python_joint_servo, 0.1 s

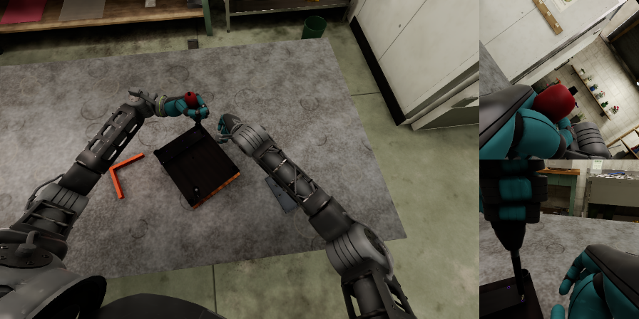R joints 47 1 -71 76 34 -48 58, 502 230 96, -19 45 -87, 93 38 -1, 6, tips 18 32 107, 18 63 107, 7 43 74, -10 40 66. L joints 6 42 -6 90 134 -73 1, 460 234 246, -43 -90 3, -91 42 -3, 0, tips 35 -61 104, 20 -36 71, 5 -34 70, -9 -32 64. Torso joints 361. Base. Camera 211 22 739, 33 14 -93, 40 -92 0
right.servo_j([0.822, 0.014, -1.236, 1.324, 0.598, -0.842, 1.005])
right.gripper.move(0.006)
right.move_thumb(0.018, 0.032, 0.107)
right.move_index(0.018, 0.063, 0.107)
right.move_middle(0.007, 0.043, 0.074)
right.move_ring(-0.010, 0.040, 0.066)
left.servo_j([0.104, 0.728, -0.107, 1.571, 2.332, -1.281, 0.022])
left.gripper.move(0.000)
left.move_thumb(0.035, -0.061, 0.104)
left.move_index(0.020, -0.036, 0.071)
left.move_middle(0.005, -0.034, 0.070)
left.move_ring(-0.009, -0.032, 0.064)
torso.move(0.361)
base.move(0.000, 0.000, 0.000)

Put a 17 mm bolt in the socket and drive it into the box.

right.servo_j([0.822, 0.012, -1.236, 1.322, 0.599, -0.843, 1.005])
right.move_thumb(0.017, 0.032, 0.107)
right.move_ring(-0.010, 0.041, 0.065)
left.servo_j([0.093, 0.726, -0.096, 1.582, 2.333, -1.263, 0.024])
left.move_thumb(0.035, -0.064, 0.103)
left.move_index(0.021, -0.047, 0.057)
left.move_middle(0.005, -0.043, 0.057)
left.move_ring(-0.010, -0.042, 0.054)
